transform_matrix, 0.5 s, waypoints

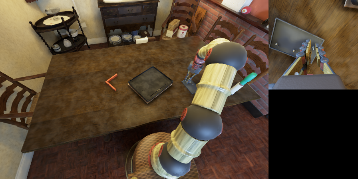R 542 -420 796, 0 0 -100, 80 60 0, 12. Base. Camera 47 171 1528, 56 -13 -82, -22 -97 0
matrix: -0.603 0.798 -0.003 0.542 0.798 0.603 0.004 -0.420 0.005 0.000 -1.000 0.796; gripper: 0.012
base: 0.000 0.000 0.000

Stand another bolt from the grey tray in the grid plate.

matrix: -0.603 0.798 -0.003 0.540 0.798 0.603 0.005 -0.420 0.005 0.000 -1.000 0.779
